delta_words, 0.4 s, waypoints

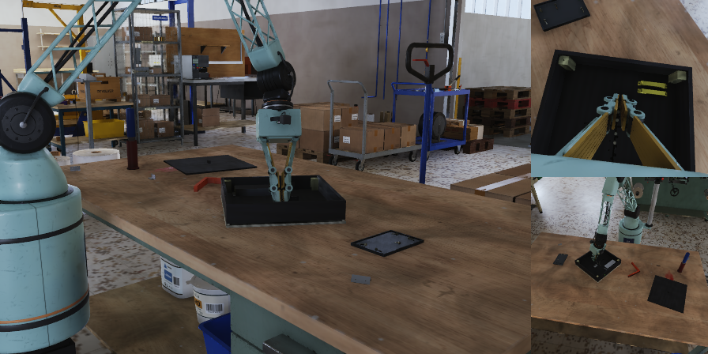R 43 371 1397, 4 94 -35, -99 0 -11, 6. Base. Camera 419, 0 22 98, 100 0 0

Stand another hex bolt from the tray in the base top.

R right 0 tipaway 0 open 15 B500500500
